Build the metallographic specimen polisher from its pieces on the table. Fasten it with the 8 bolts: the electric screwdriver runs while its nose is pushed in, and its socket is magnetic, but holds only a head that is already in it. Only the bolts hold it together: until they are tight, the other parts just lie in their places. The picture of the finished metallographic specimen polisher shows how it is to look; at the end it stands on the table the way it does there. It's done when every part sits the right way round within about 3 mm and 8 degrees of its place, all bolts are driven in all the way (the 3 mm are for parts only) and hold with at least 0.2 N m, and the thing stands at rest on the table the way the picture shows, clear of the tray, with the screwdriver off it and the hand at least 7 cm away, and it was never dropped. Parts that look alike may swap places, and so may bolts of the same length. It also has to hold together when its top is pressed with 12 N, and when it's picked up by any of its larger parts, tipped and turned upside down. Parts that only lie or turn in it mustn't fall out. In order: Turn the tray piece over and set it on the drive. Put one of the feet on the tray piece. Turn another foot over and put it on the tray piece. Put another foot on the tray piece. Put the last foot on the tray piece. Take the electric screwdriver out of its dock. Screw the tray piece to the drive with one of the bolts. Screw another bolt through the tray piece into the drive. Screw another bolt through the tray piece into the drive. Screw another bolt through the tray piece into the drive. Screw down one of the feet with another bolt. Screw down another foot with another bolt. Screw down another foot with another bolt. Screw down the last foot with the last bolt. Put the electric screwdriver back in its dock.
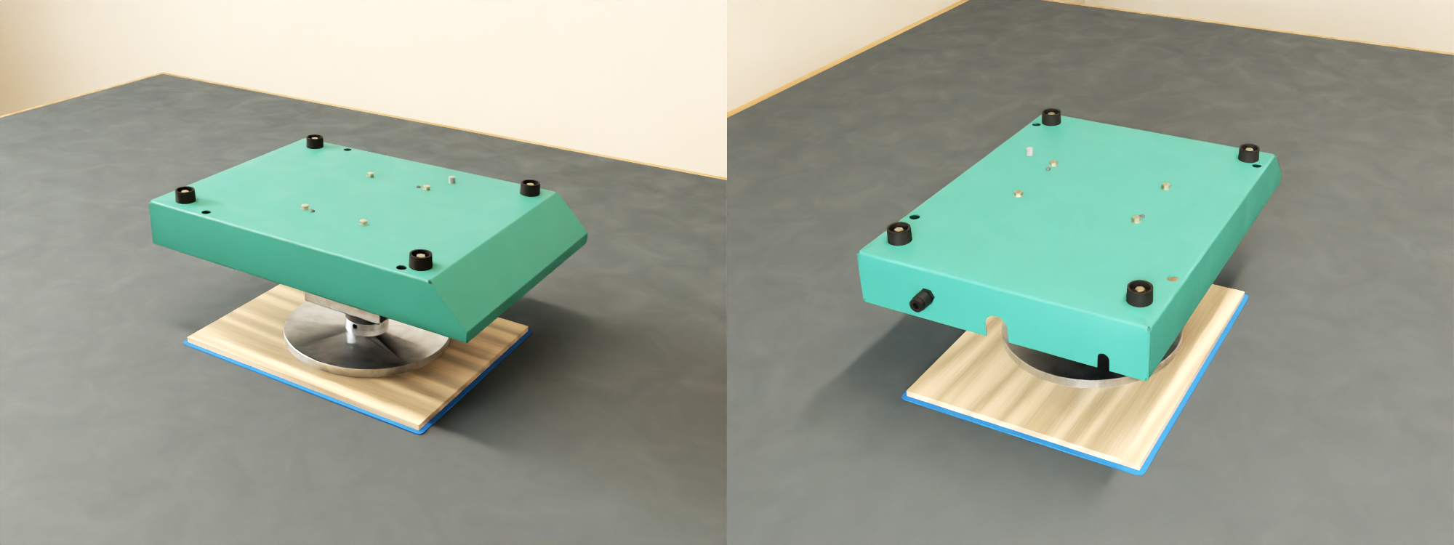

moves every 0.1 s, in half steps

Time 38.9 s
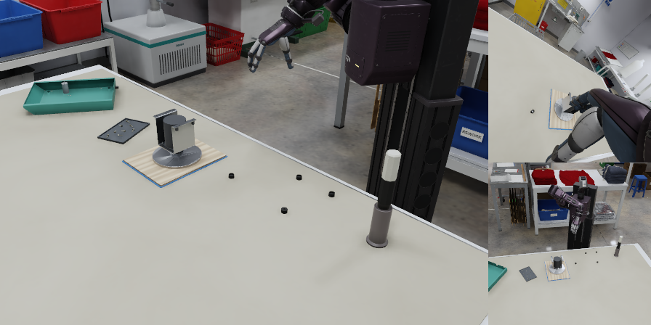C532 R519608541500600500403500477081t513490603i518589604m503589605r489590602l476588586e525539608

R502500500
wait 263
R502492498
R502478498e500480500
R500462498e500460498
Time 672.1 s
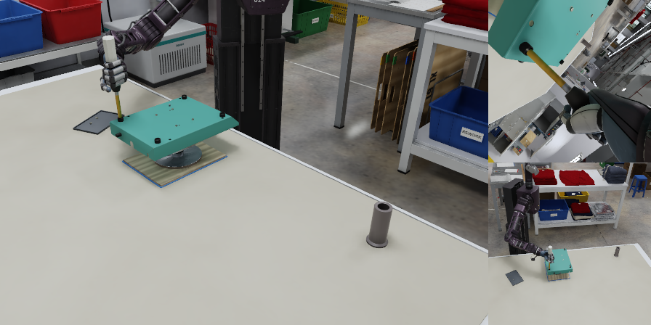C532 R412617528459509409591513460000t529553586i516531558m505530558r492526554l482525552e421617641

R500506500
R500506498m501510491
R500506496
R502506496
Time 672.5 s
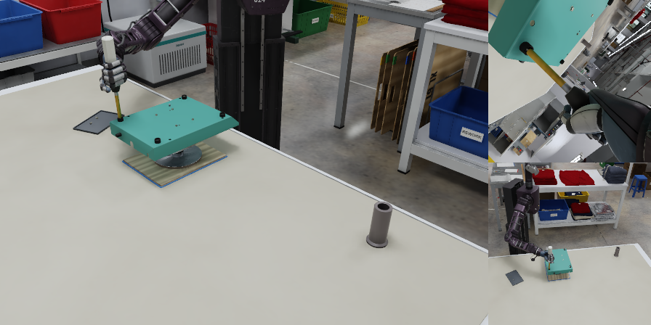C532 R411617528459510409591513460000t529553586i517531558m505530558r492526554l482525552e421617641

R504506498
R506504499
R506506499i501508490m499510491
R504506502r499511489
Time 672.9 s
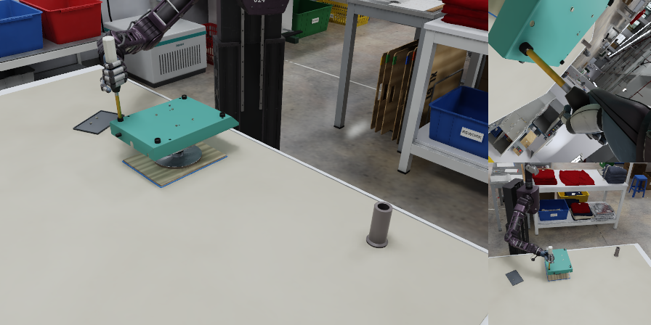C532 R412617528459510409591513460000t529553586i517531558m505530558r492526554l482525552e421616641

R502506504
hold
R502506498
hold
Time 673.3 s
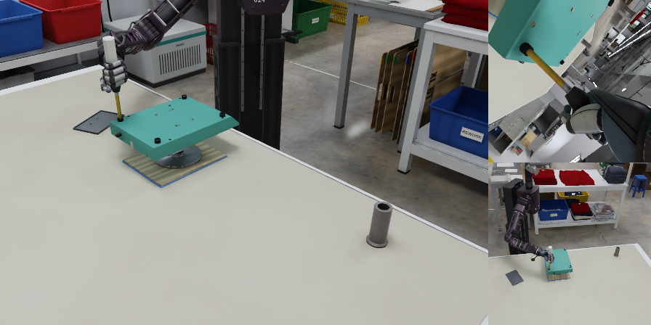C532 R412617528459509409591513460000t529553586i517531558m505530558r492526554l482525552e421617641

hold
hold
hold
Re484482505
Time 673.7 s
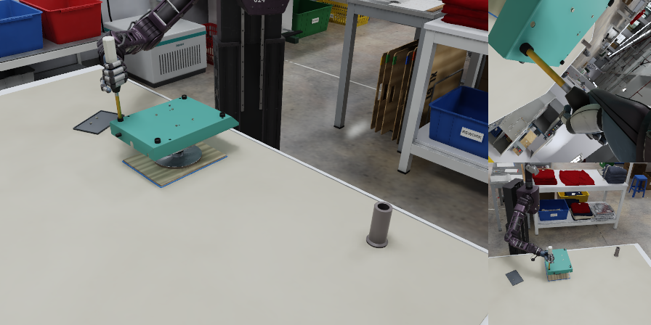C532 R412617528459509409591513460000t529553586i517531558m505530558r492526554l482525552e421617641

Ri502508491
hold
hold
R502506500
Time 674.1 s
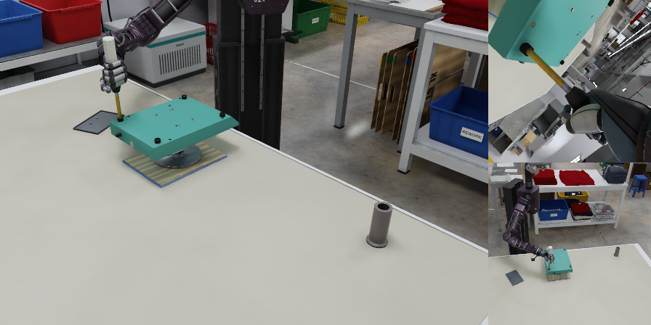C532 R412617528459509409591513460000t530553586i517531558m505530558r493526554l482525552e418614642

Rm500509490
R502508500
Ri501507490
R502506498
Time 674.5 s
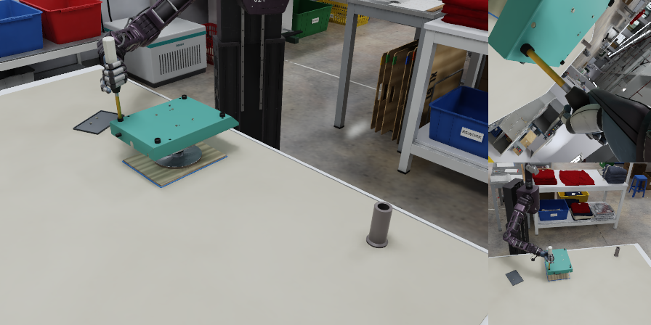C532 R412617528459509409591513460000t530553586i517531558m505529558r493526554l482525552e418614642

hold
R502506500m500510491
hold
Ri500508491
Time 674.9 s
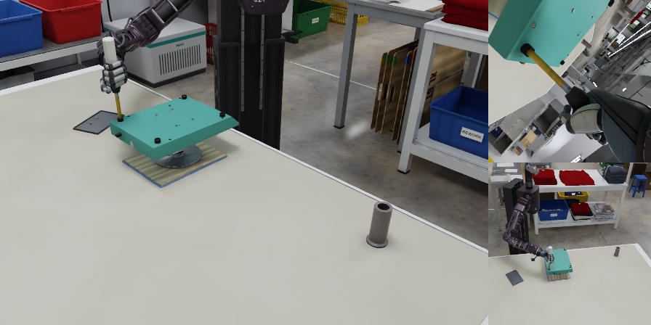C532 R412617528459509409591513460000t530553586i517531558m505530558r493526554l482525552e418614642

hold
R502508500
hold
hold
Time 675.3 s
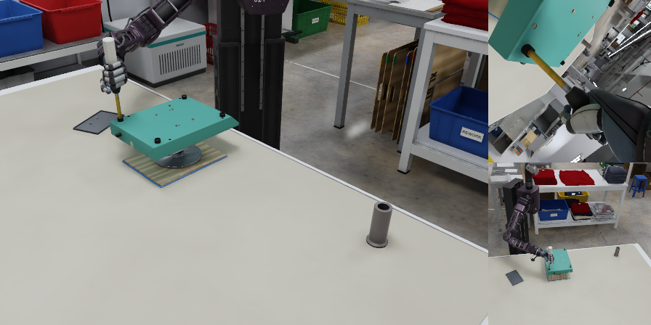C532 R412618528459509409591513460000t529553586i516531558m505530558r493526554l482525552e418614642

hold
Rr498511490l500508486
hold
hold
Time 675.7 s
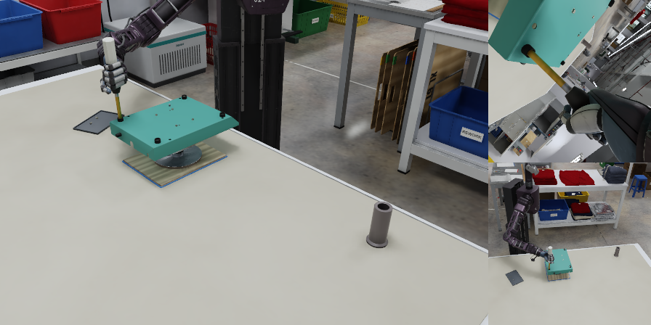C532 R412618528459509409591513460000t529553586i516531558m505530558r492526554l482525552e418614642

Rr499511490
hold
R502506498i501507490
Rm499510491
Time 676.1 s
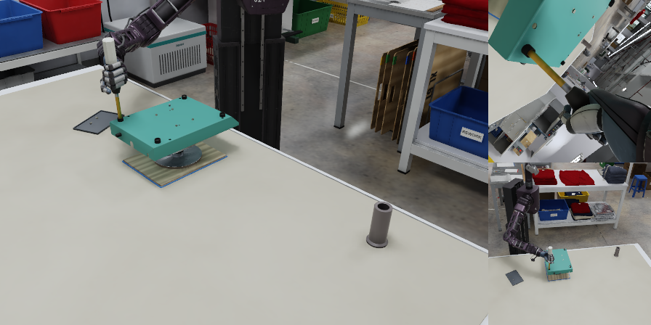C532 R412618528459510409591513460000t529553586i516531558m505530558r492526554l482525552e419614642

R502506500
hold
R502506498
Re480476506
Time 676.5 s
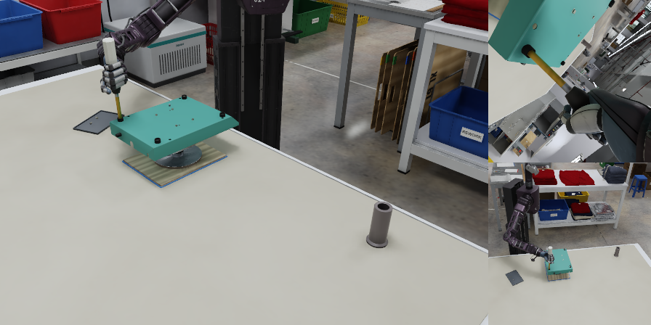C532 R412618528459509409591513460000t529553586i516531558m504530558r492526554l482525552e419614642

R502500500
R502492500i502508490
R502484498
R504478498m500509490
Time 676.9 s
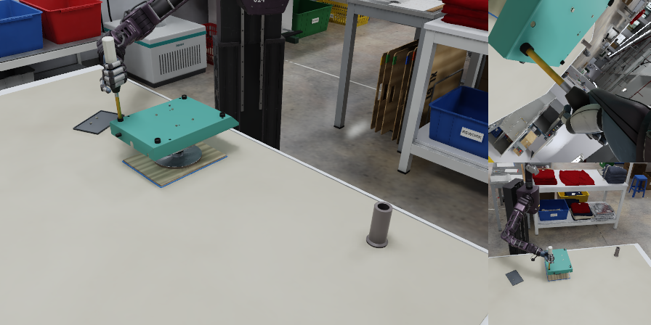C532 R412617528459510409591513460000t530553586i517531558m504530558r492526554l482525552e414609643

R504476500
hold
R504494502
Ri501508490m500510491
R502496502
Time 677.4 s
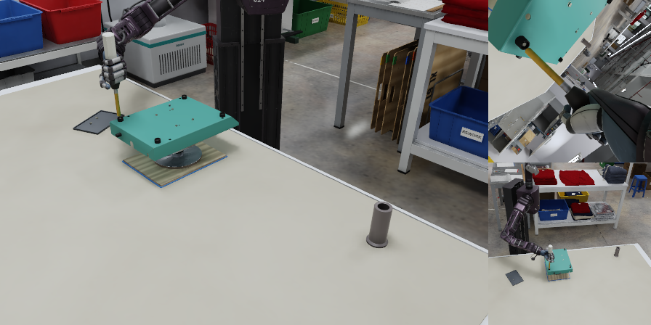C532 R412614528459508409591514460000t530553586i517531558m505530558r492526554l482525552e414608643

hold
Rr499510489
Ri500508490
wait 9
Ri501508491r499511490
Rl500509487
hold
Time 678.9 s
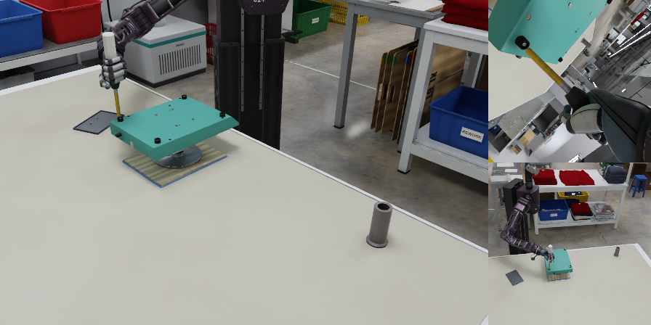C532 R412614528459508409591514460000t529553586i517531558m505530558r493526554l482525552e414608643

hold
hold
hold
hold
hold
Ri501507490
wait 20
Rl499508487
hold
hold
hold
hold
hold
hold
Rl500509487
hold
Rm500509490r498510489
hold
hold
hold
hold
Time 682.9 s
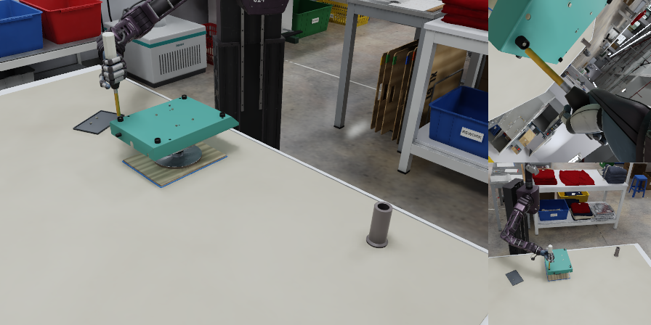C532 R412614528459508409591514460000t529553586i517531558m505529558r492526554l482525552e414608643

R498492504504498500500r499511490l500509487
R491482513506496499500
R478490526512490501500
R463512539518482504500m500510491
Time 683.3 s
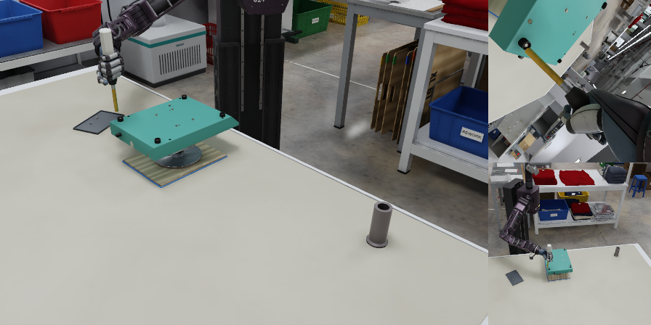C532 R409613531462512408592516464000t529553586i517531558m505529558r492526554l482525552e412606644

R453534553525476506500
R449546559527474510500
R451554561529476511500
R457560560532480515500
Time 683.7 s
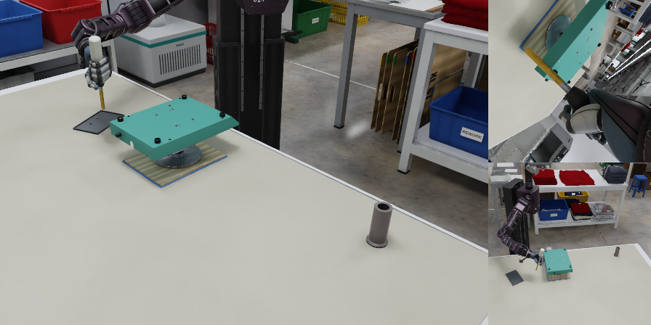C532 R400621541476525406595525482000t529553586i517531558m505530558r492526554l482525552e411604648

R463564558532486519500
R467568557534490521500
R473570559536494525500
R479570558537496527500
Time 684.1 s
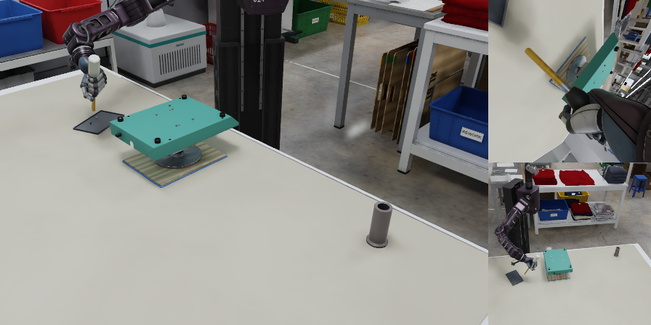C532 R392636554480543412591541499000t529553586i517531558m505530558r492526554l482525552e408599651

R485572558537500527500m499510491
R487574557539506529500
R491574555541508528500
R495574553539510527500r499511490e493484493
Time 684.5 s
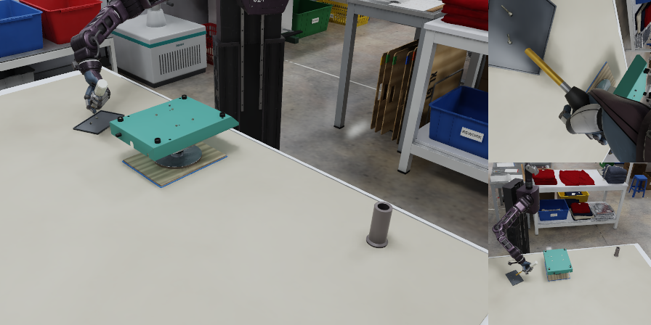C532 R388655568466562429580559513000t529553586i517531558m504530558r492526554l482525552e406594654

R498570544534510523500
R499564534526508516500
R502550524517504509500
R503538514509502505500
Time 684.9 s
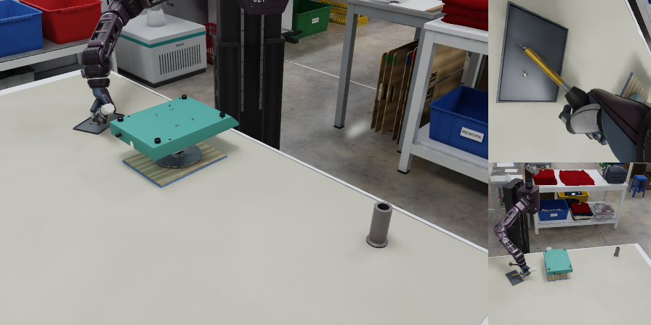C532 R387669576454569444573565521000t529553586i517531558m504530558r492526554l482525552e406594651

R505522506
hold
hold
Rm500510490
hold
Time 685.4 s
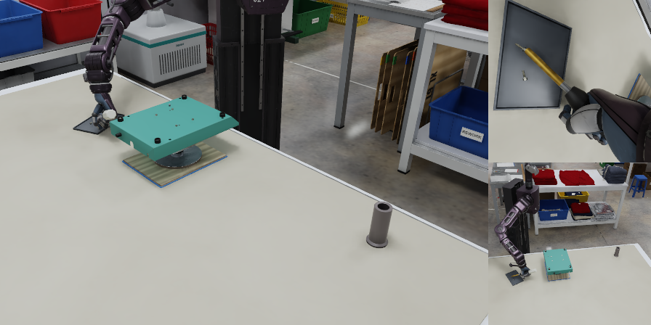C532 R387673576453569444572566521000t529553586i517531558m504530558r492526554l482525552e406595650

R502498500
hold
hold
Rm500510491
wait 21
R504498504
R511498513500498498500
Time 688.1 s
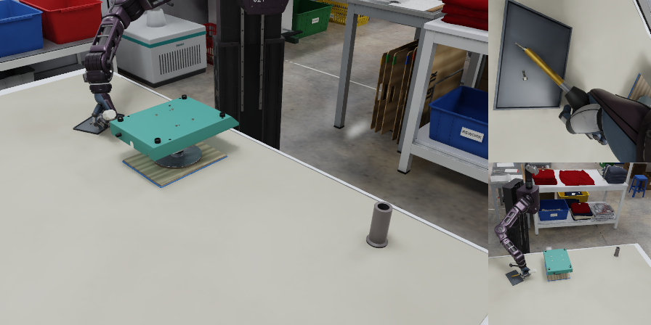C532 R387673576454569444572566521000t529553586i517531558m505530558r492526554l482525552e406595650

R514500519500496498500
R507504515
R502506504
R496502496
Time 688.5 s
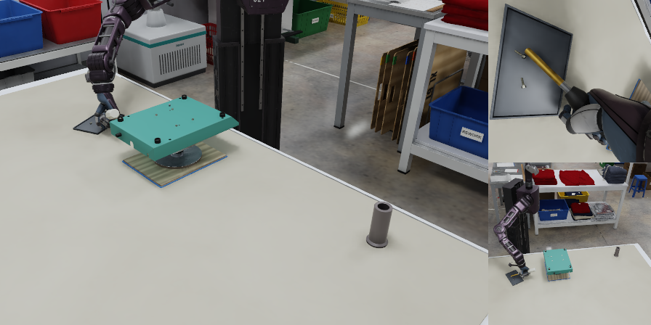C532 R388674579455569443572565522000t529553586i517531558m505530558r492526554l482525552e406596652

R491498495
R489498495
R493496495
R501492492
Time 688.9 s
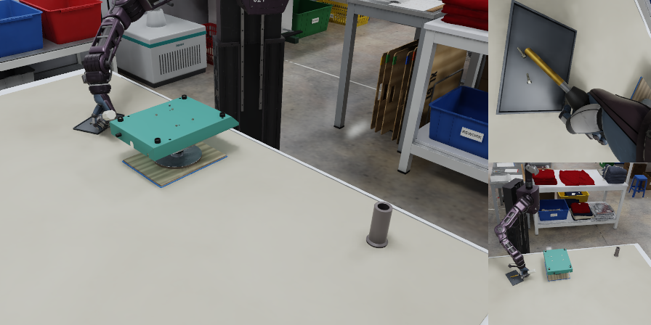C532 R386674578455569444572565522000t529553586i517531558m505530558r492526554l482525552e406596651

R503490486500504500500
R488492483500516500500
R470494483500528498500
R461496486500534498500
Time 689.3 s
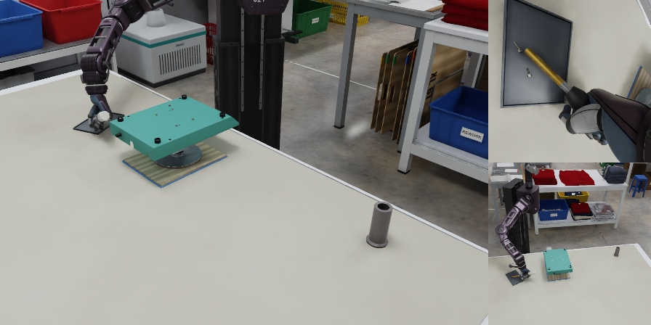C532 R382673574449569449575565514000t529553586i517531558m505530558r492526554l482525552e407596647

R465496489500528500500
R482496496500514500500
R498496500500504500500m500509490
hold
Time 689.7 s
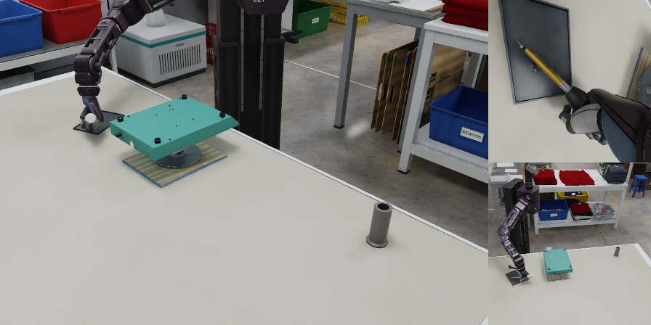C532 R377673573443570456576565504000t529553586i517531558m505530558r492526554l482525552e407597644

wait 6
Rm500510491
Rl499508487
Ri501508491
hold
hold
hold
hold
Rl500508487
hold
hold
hold
hold
Rl501509486
hold
hold
hold
Ri501507490
hold
hold
hold
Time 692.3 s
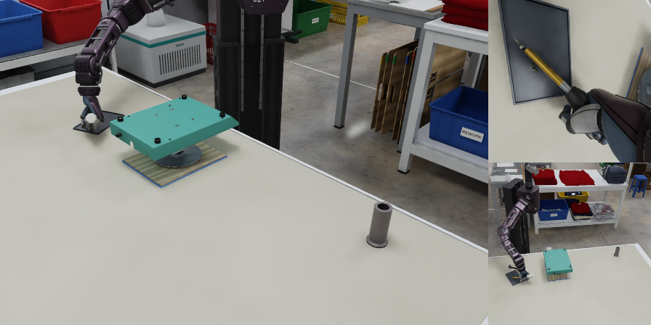C532 R377673573443569456576565505000t529553586i517531558m505530558r492526554l482525552e407597644

R502496502500502502500m499510491l499508487
R496496502497508512500
R492494503494514523500
R492492503493516529500
